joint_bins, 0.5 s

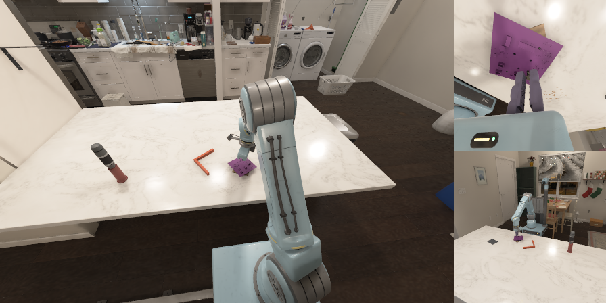R joints -17 32 -20 109 6 48 89, 544 25 833, 1 3 -100, 90 -44 0, 8. Torso joints 407. Base. Camera 21 175 1398, 71 -8 -70, -12 -99 0

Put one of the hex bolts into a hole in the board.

94 131 99 130 124 142 196 1 128 128 128 128
